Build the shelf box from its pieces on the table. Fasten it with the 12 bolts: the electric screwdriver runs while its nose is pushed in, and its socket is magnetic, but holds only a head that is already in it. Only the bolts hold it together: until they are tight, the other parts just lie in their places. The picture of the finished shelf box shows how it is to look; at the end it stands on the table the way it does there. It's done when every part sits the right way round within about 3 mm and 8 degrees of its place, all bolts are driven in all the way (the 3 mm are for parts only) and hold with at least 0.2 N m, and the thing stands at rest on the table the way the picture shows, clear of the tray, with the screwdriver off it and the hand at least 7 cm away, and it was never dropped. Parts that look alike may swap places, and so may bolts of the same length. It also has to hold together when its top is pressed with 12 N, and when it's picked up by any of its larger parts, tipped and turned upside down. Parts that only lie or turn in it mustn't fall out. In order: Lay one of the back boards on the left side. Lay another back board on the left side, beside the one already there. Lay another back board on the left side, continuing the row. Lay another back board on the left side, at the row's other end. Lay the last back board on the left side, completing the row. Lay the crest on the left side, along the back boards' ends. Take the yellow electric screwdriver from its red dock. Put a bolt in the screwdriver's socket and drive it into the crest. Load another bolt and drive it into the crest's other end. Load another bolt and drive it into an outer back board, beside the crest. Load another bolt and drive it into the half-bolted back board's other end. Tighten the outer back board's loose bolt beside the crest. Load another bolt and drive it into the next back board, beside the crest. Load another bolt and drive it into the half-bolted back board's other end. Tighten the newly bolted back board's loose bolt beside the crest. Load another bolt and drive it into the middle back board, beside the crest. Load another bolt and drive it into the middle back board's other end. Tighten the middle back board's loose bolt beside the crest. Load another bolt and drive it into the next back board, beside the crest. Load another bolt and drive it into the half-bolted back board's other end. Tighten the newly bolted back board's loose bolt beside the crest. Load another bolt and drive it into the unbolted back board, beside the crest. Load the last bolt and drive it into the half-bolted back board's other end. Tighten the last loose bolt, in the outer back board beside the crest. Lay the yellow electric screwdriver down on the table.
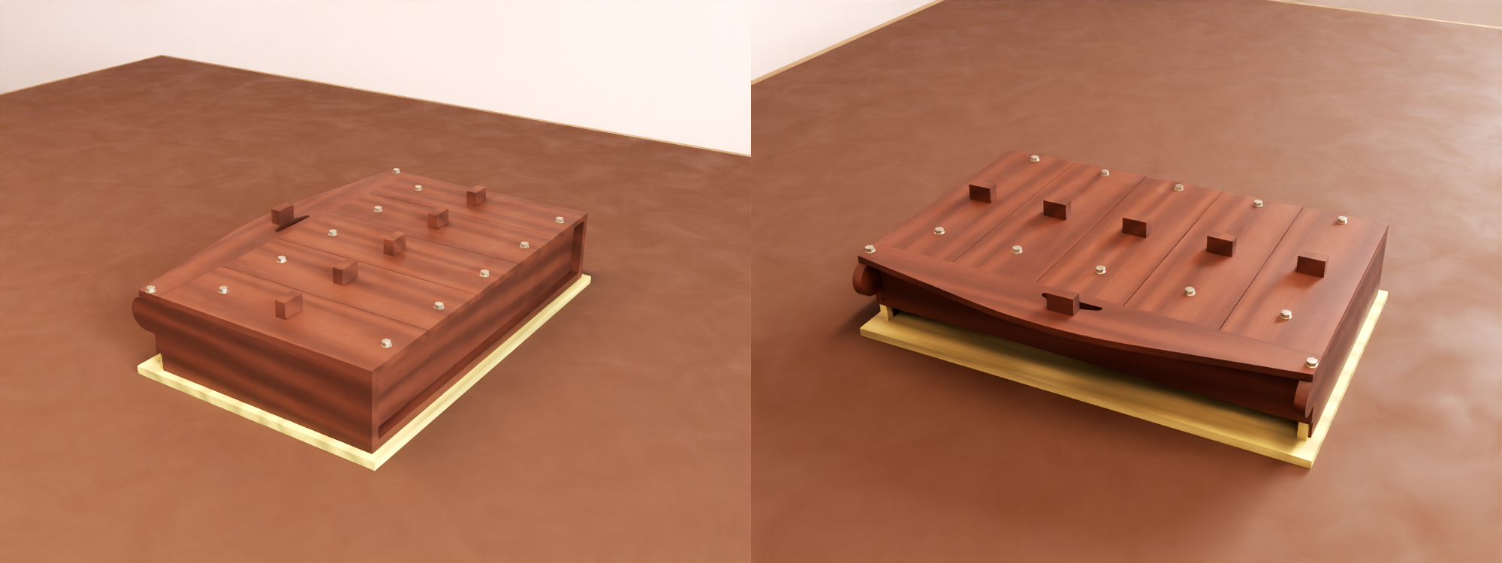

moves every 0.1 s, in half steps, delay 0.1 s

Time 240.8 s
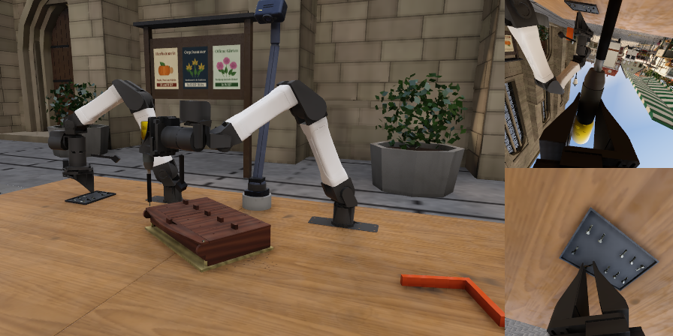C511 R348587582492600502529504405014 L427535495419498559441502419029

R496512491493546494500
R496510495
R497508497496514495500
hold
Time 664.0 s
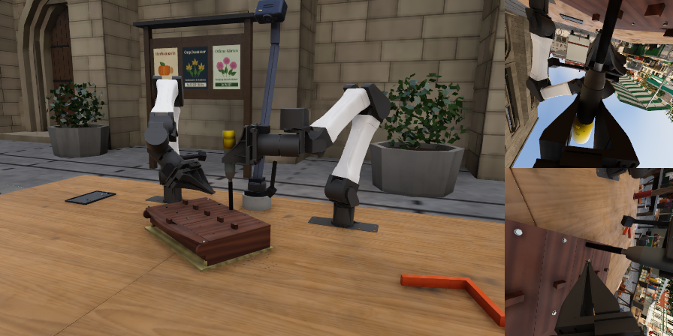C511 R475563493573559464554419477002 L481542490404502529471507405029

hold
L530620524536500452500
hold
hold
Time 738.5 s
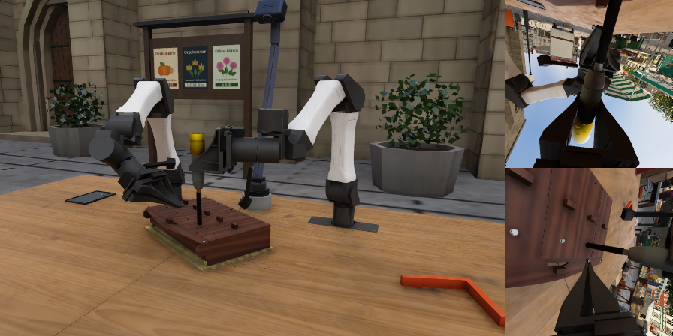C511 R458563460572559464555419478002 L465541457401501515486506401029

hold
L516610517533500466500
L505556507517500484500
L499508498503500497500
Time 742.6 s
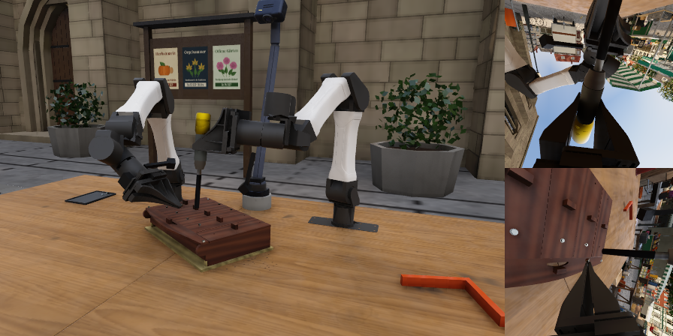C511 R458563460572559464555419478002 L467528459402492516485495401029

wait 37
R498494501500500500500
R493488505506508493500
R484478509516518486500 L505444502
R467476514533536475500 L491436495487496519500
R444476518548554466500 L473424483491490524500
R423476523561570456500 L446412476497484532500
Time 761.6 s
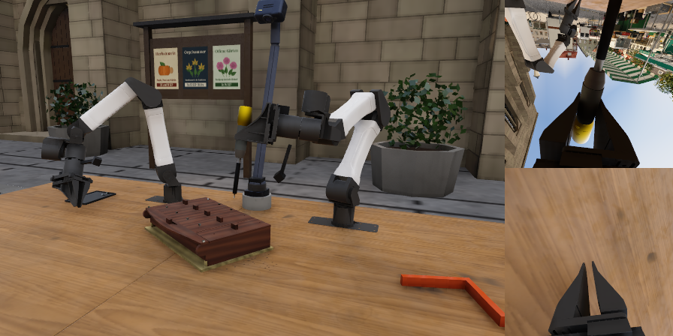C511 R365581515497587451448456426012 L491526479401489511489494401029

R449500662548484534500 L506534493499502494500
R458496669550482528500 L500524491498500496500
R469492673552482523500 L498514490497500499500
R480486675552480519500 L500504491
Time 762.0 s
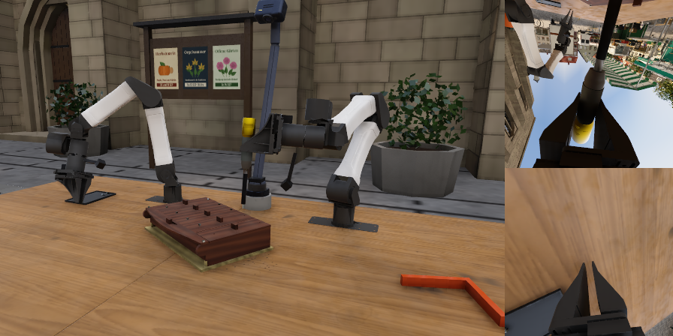C511 R357583536486593467456464418012 L493533480401494512488497401029

R493482678554480513500
R505480677552482508500
R513480669548484501500
R520486651541486495500
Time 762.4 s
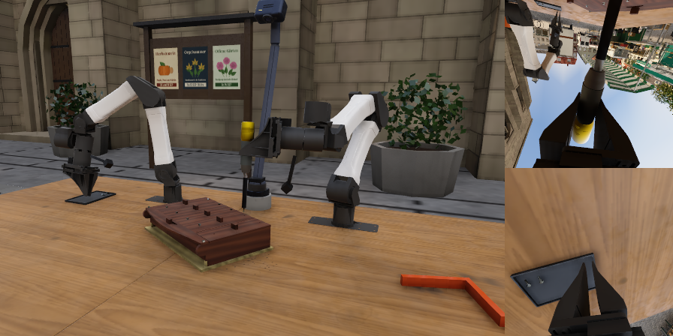C511 R355584559481597486461480410012 L492535479401496512488499401029

R523500621532488488500
R523512588521490482500
R521522554511492480500
R515528530505494481500
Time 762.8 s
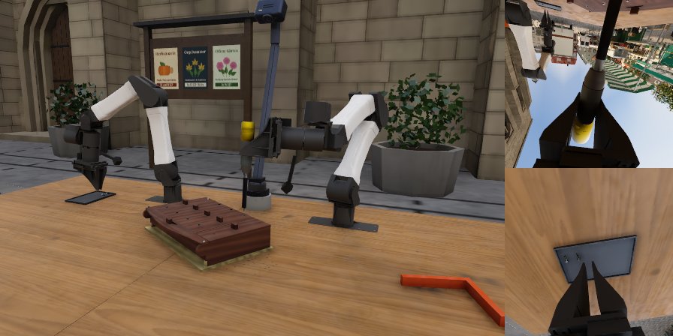C511 R357583577484599501463495407012 L492535479401496512488499401029

R513526514502496484500
R508516509501498488500
hold
hold
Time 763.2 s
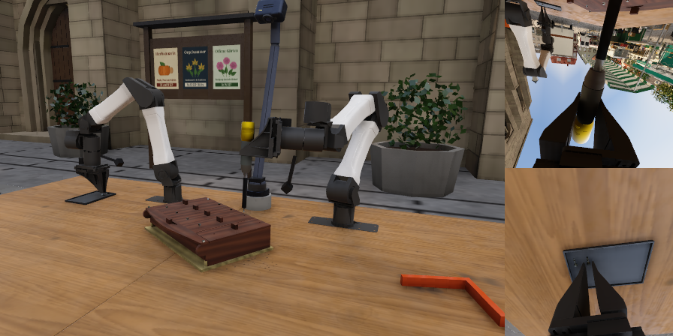C511 R359587580491600502464499407012 L492535479401496512488499401029

hold
hold
hold
hold
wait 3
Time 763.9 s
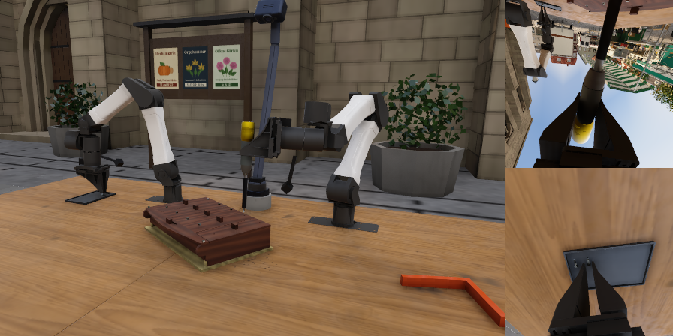C511 R359587580492600502464499407012 L493535479401496512488499401029

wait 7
R505502507500498496500 L500482496
R514508503498500490500 L498468496487500510500
R522512499496502486500 L498458496486500513500
hold
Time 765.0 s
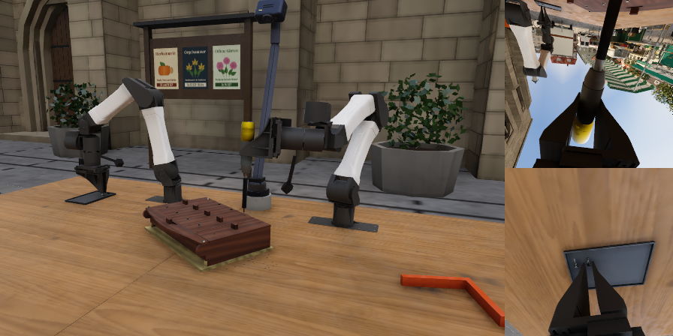C511 R359587580492600502464499407012 L493535479401496512488499401029

R519512498 L498458496
R513510501498502490500
L498458496
hold
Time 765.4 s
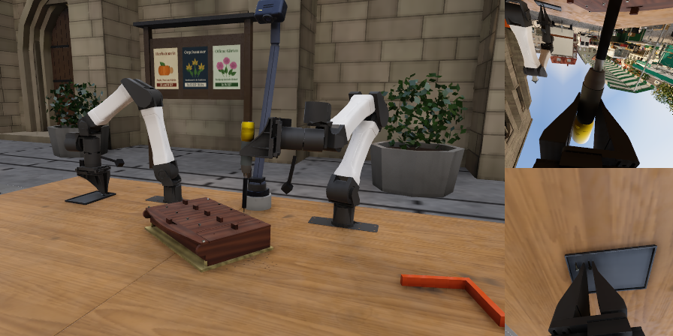C511 R361588580495600501464500407012 L492535479401496512488499401029

hold
hold
hold
hold
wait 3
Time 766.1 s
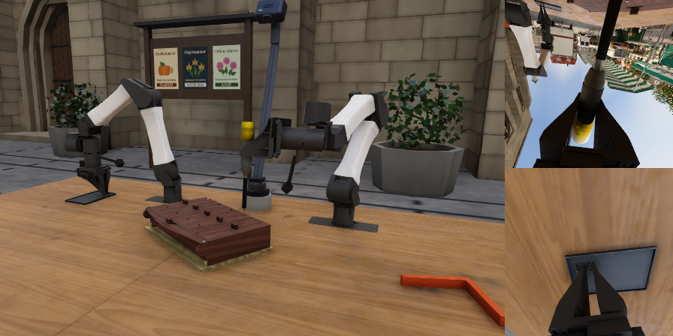C511 R361589579496600501464500407012 L492535479401496512488499401029

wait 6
R502508499498500496500
R492512497499498498500
R487516495500496500500
R487518495
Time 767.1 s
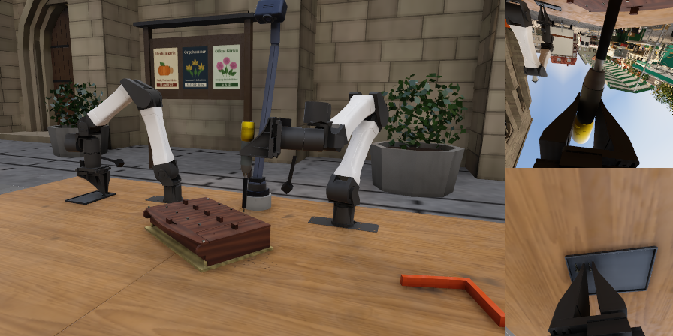C511 R361589579496600501464500407012 L492535479401496512488499401029

R488518497500498500500
R488516497500498500500
R490514498
hold
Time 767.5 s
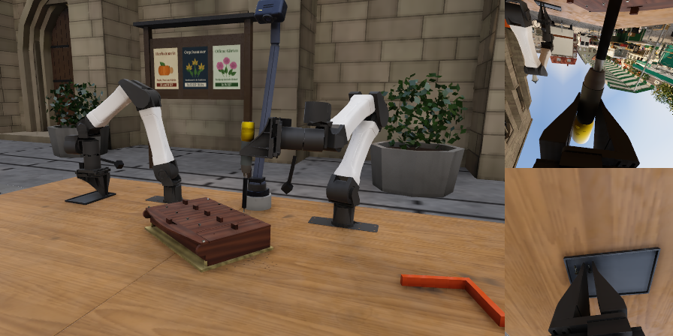C511 R361590579497600501465500406012 L492535479401496512488499401029

hold
hold
hold
hold
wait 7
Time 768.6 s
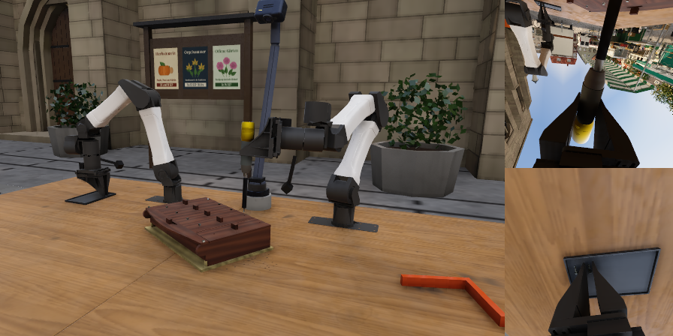C511 R361590579497600501465500406012 L492535479401496512488499401029

hold
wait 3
R492512497500498500497
hold
R492512497500498500497
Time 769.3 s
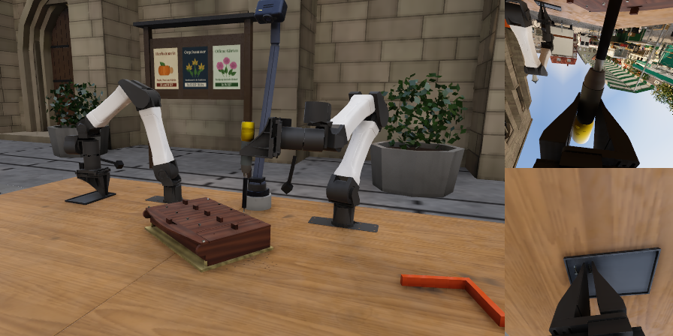C511 R361590579497600501465500406008 L492535479401496512488499401029

hold
R492510497500498500497
hold
R492504497500500500500
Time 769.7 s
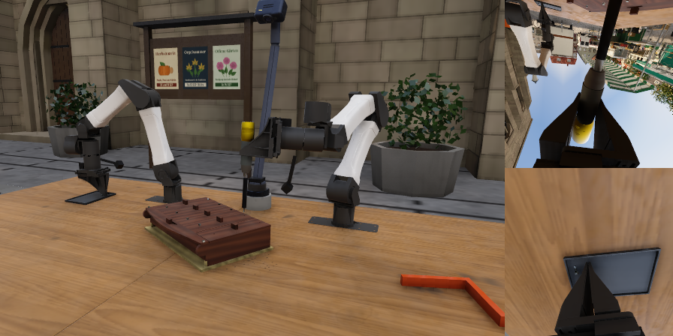C511 R361590579497600501465500406001 L492535479401496512488499401029

R488492499501504506507
R484482498500510511500
R486476497501528513500
R488474497500550515500
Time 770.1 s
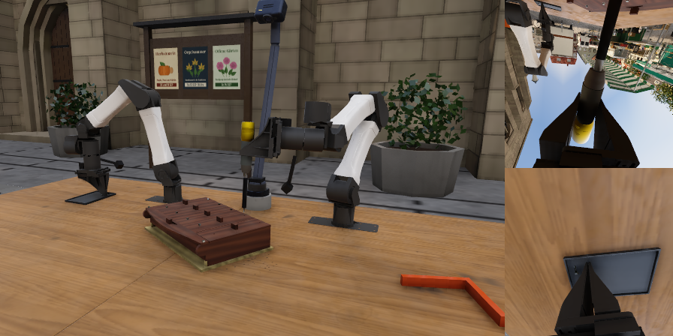C511 R361590579497600501464500407002 L492535479401496512488499401029

R485472496498580516500
R485476496496608515500
R487486499492628512500
R486492502491638508500
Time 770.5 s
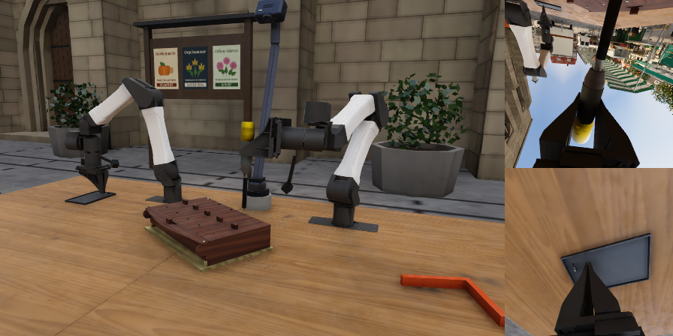C511 R359587578492600502444497417002 L492535479401496512488499401029

R481494506489640509500
R476494510491638508500
R477494517491628510500
R480498520492614508500
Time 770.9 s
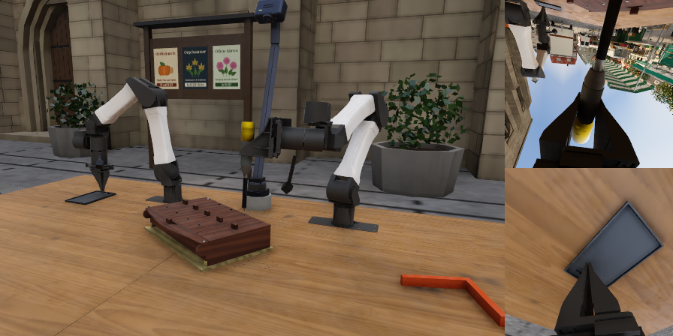C511 R358587579492600503408494462002 L492535479401496512488499401029

R490510517495586502500
R497520512494560496500
R501520508496534495500
R502520504
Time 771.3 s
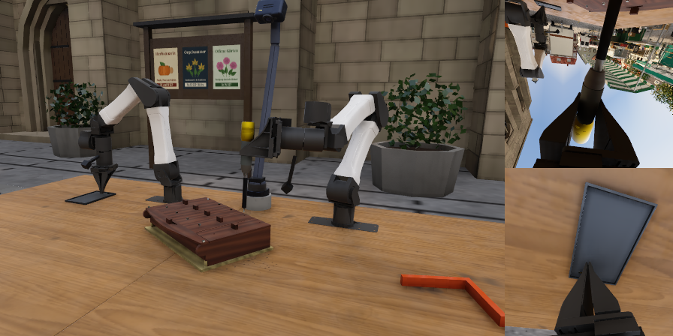C511 R357588581493600503400493504002 L492535479401496512488499401029

hold
R504518500
hold
R504514500498504496500
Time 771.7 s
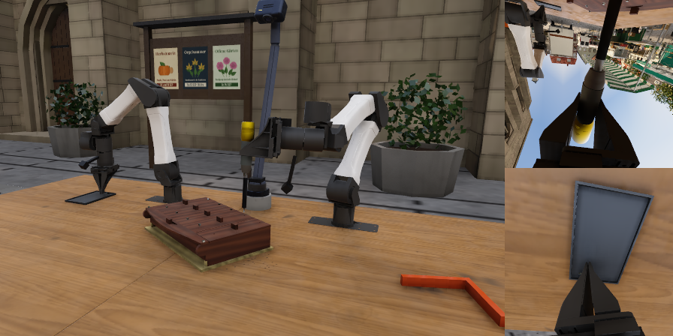C511 R357588581494600503401494510002 L492535479401496512488499401029

hold
hold
hold
hold
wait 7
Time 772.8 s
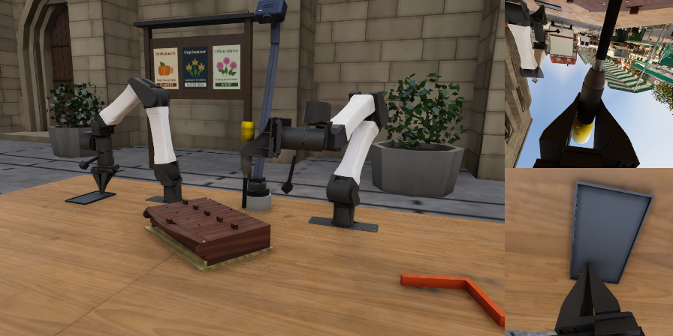C511 R357588581494600503401494511002 L492535479401496512488499401029

R504514500
R504516500
R506520499498504495500
R507522501497504493500
R509524500
hold
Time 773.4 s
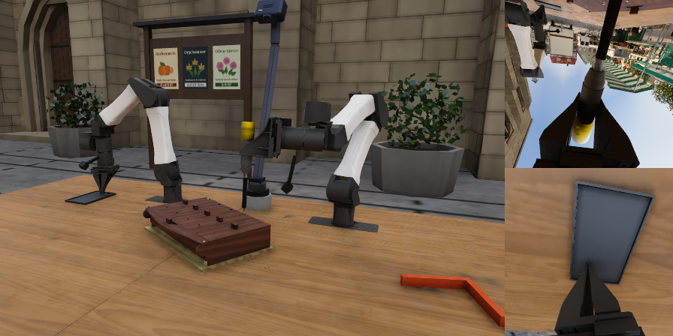C511 R357589581495600502401494511002 L492534479401496512488499401029

R506518499498504495514
R504514500498504496510
hold
hold
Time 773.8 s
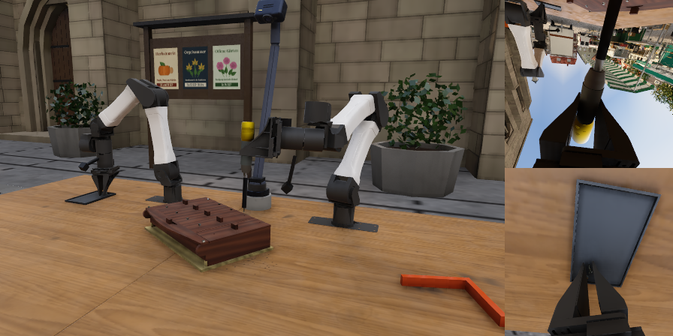C511 R358590581496600502401496511016 L492534479401496512488499401029

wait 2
R504510500499502498500
R501500502501500502500
R499488503502496505500
R502482499504480509500
R505476496507462510500
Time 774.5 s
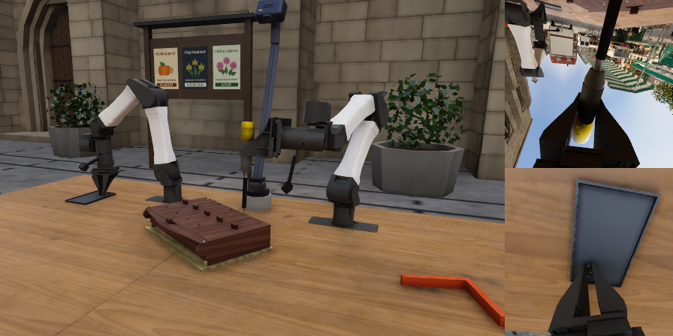C511 R357590581496600502401496511012 L492534479401496512488499401029

R513474490509434511500
R523478488510410509500
R531486486511386506500
R537494486514370503500
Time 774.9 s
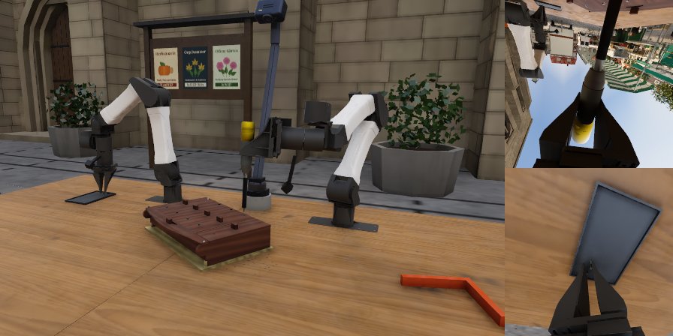C511 R359587580492600503401492487012 L492534479401496512488499401029

R540498491513360501500
R540500496515356500500
R535498504513356501500
R528498509513356501500
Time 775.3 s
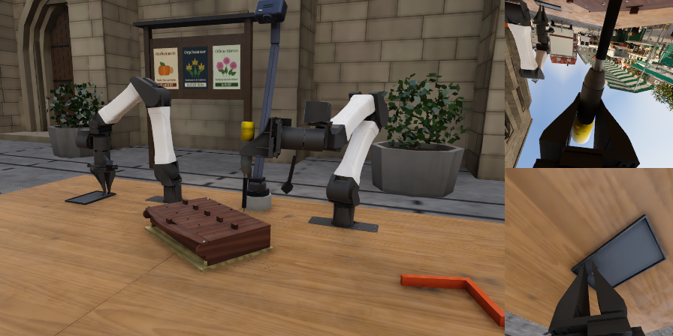C511 R364587578491600503424495435012 L492534479401496512488499401029

R520498515513356501500
R513496519513354501500
R506496519513350501500
R498496521513348501500
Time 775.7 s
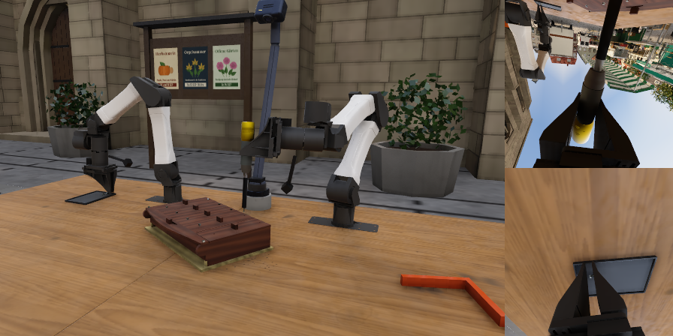C511 R367587580491600502474500403012 L492534479401496512488499401029

R491494519514348503500
R485494515514352503500
R477494512514354503500
R468494507514356503500
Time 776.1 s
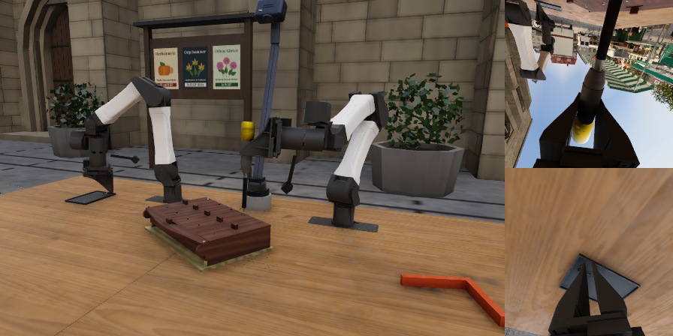C511 R366587582491600502537505407012 L492534479401496512488499401029

R460494502514356503500
R457494497512360503500
R457494492512368503500
R459496487510380502500
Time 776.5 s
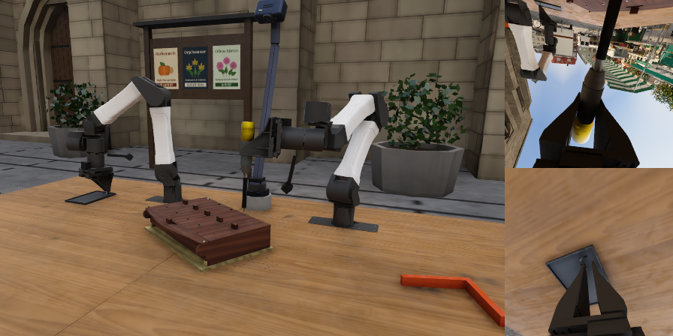C511 R362587582491600501583508445012 L492534479401496512488499401029

R469506485506404499500
R480516485502428495500
R492520486
R500520489499474494500
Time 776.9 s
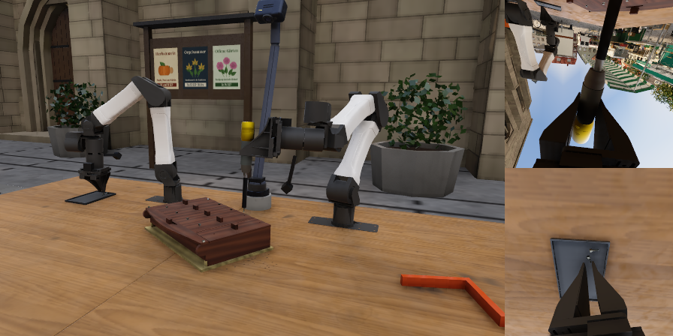C511 R358587581491600501598509483012 L492534479401496512488499401029

R503520492
hold
hold
R504514494498496496500
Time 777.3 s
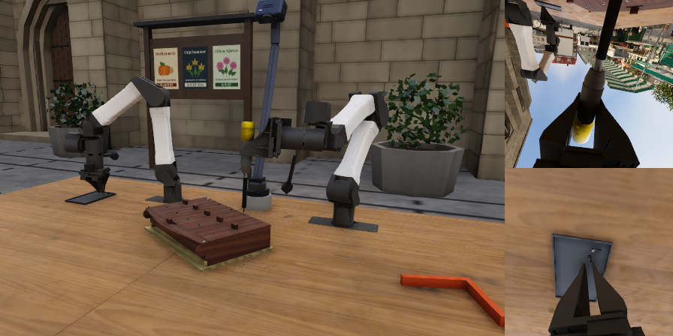C511 R358587580492600501599508490012 L492534479401496512488499401029

hold
hold
hold
hold
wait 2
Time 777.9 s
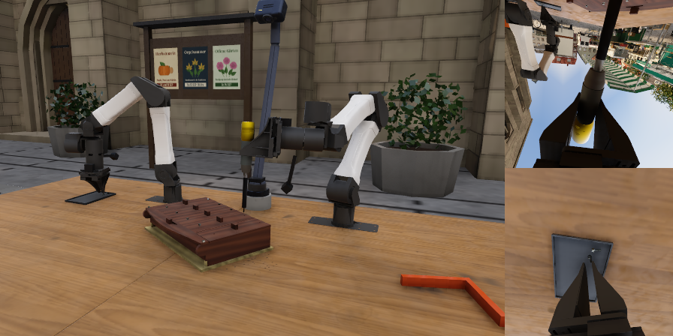C511 R358587580492600501599508490012 L492534479401496512488499401029

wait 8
R502514495500498496500
R502514495499498494500
R505518496500498491500
R505518496
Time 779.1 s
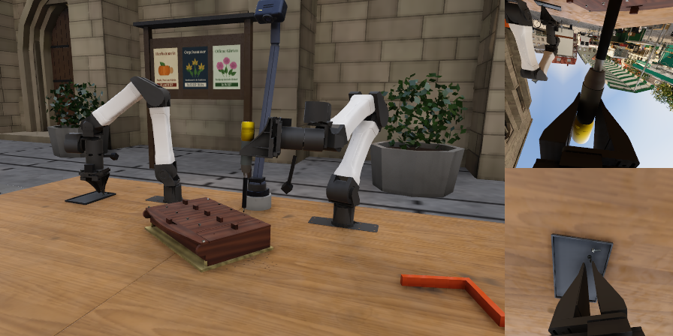C511 R358588580493600501599507490012 L492534479401496512488499401029

R505516496499498492500
R503514497499498494500
R503514497499498494500
R502514495499498494500
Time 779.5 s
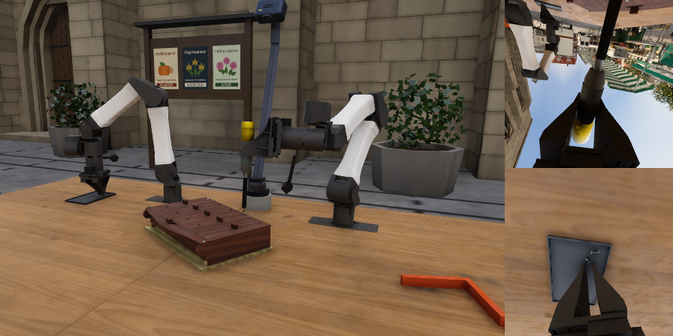C511 R359589580495600501599505490012 L492534479401496512488499401029

hold
R500510496
hold
hold
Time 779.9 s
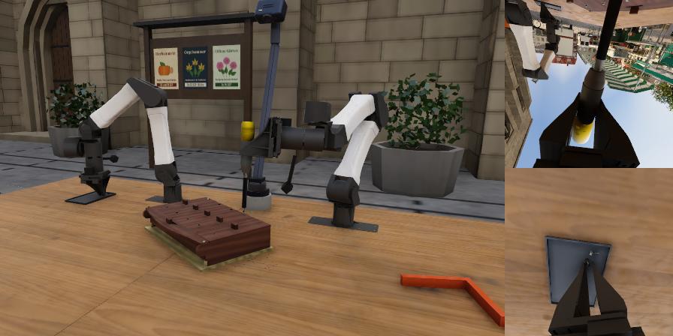C511 R359590580497600501599503490012 L492534479401496512488499401029

hold
hold
hold
hold
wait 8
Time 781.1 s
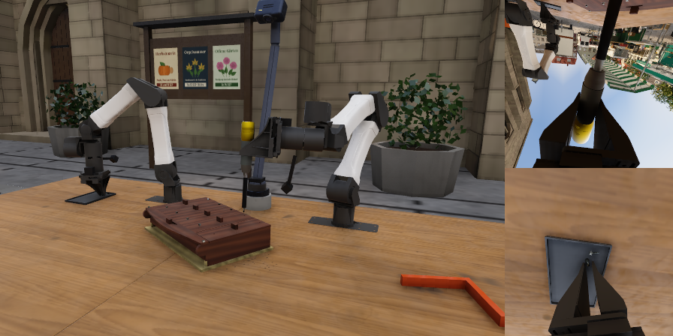C511 R359590580497600501599503490012 L492534479401496512488499401029

hold
hold
hold
hold
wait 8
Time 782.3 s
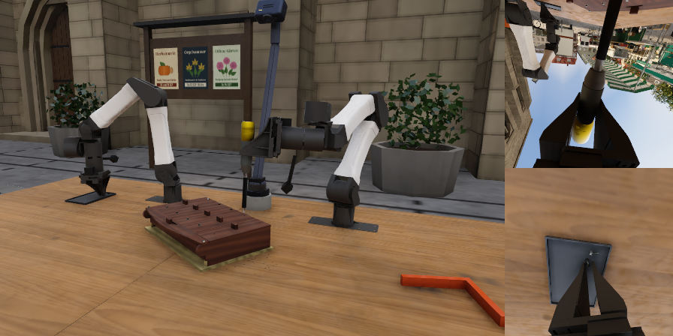C511 R359590580497600501599503490012 L492534479401496512488499401029

hold
hold
hold
hold
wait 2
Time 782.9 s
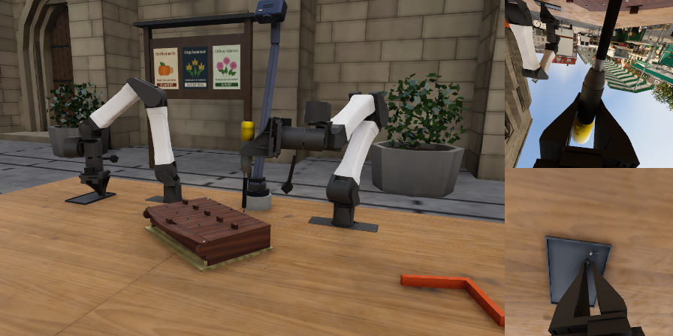C511 R359590580497600501599503490012 L492534479401496512488499401029

hold
hold
hold
hold
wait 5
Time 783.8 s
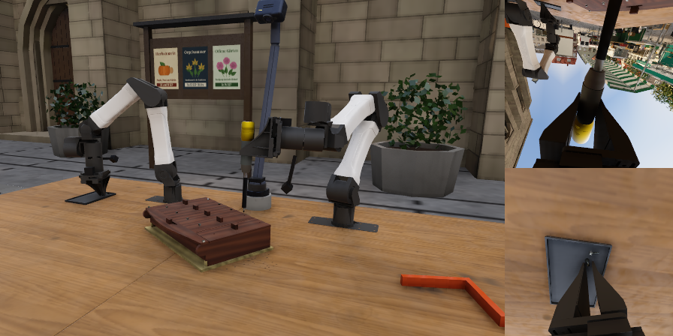C511 R359590580497600501599503490012 L492534479401496512488499401029

hold
R500510496498498496497
hold
R503510497500500496497
hold
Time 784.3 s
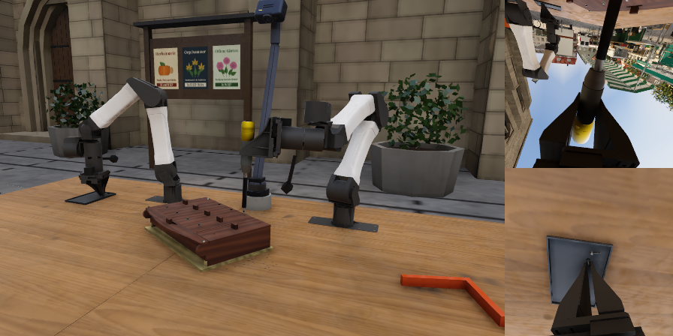C511 R359590580496600501599504490008 L492534479401496512488499401029

hold
R505508496
R505506496500500496497
R502498495500500500500
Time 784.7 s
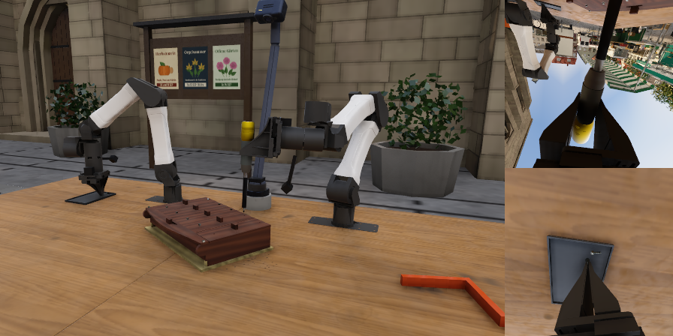C511 R359590580496600501599504490002 L492534479401496512488499401029

R496484495498500505500
R495472489497504512507
R493464479493510518500
R493456455487516525500
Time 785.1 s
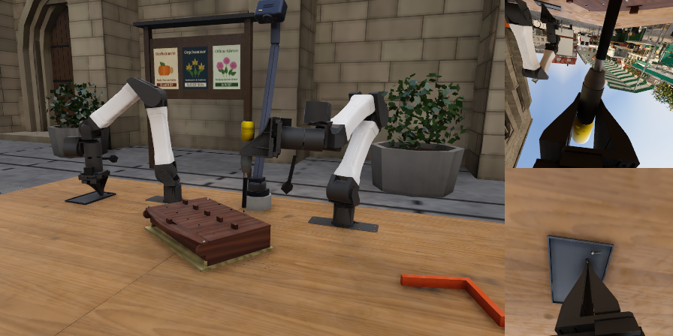C511 R358589580495600501599505490002 L492534479401496512488499401029

R496454425480522529500
R506464390472526525500
R516472362462528523500
R529478343455530517500
